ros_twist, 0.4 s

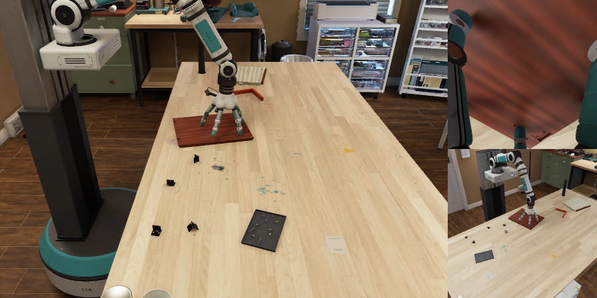R 612 7 789, -7 -1 -100, 100 -2 -7, 158, tips 0 -90 147, 111 -36 131, 54 75 146, -56 70 147, -111 -36 131. Base. Camera 638 -1382 1505, -2 86 -52, 100 2 0

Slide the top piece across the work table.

twist: {linear: {x: 0.009, y: -0.008, z: 0.044}, angular: {x: 0.00, y: -0.01, z: -0.05}}
gripper: {position: 0.155}
thumb: {thumb_x: 0.000, thumb_y: 0.000, thumb_z: 0.000}
index: {index_x: 0.000, index_y: 0.000, index_z: 0.000}
middle: {middle_x: -0.004, middle_y: -0.005, middle_z: 0.000}
ring: {ring_x: 0.002, ring_y: 0.004, ring_z: 0.000}
little: {little_x: 0.000, little_y: 0.000, little_z: 0.000}
cmd_vel: {linear: {x: 0.000, y: 0.000}, angular: {z: 0.000}}
